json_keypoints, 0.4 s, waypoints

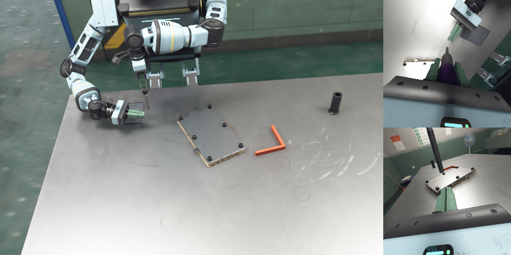R 474 -111 105, 18 98 -8, 98 -18 -1, 2. L 478 -77 294, 0 0 -100, -99 -17 0, 34. Base. Camera 1749 168 1287, -70 -4 -71, 2 100 -8
{"right": {"points": [452.3, -228.7, 114.2, 463.1, -109.1, 104.9, 485.0, -113.1, 104.8]}, "left": {"points": [477.8, -76.4, 414.5, 451.4, -81.0, 294.4, 504.8, -72.0, 294.5]}, "base": [0.0, 0.0, 0.000]}

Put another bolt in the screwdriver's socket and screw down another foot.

{"right": {"points": [455.2, -211.0, 113.0, 465.0, -91.1, 103.7, 489.4, -95.7, 103.6]}, "left": {"points": [477.4, -76.1, 415.2, 467.9, -78.1, 295.2, 487.9, -74.9, 295.3]}}
